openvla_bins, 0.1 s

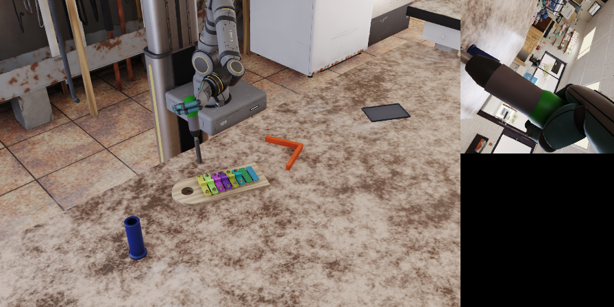R -150 -120 1400, -94 34 -3, 17 40 -90, 0, tips 12 37 101, 18 40 103, 4 36 101. Base. Camera 967, -3 -82 -58

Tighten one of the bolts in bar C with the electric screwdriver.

126 133 131 128 129 127 0 128 128 128 128 128 128 128 128 128 128 128 128
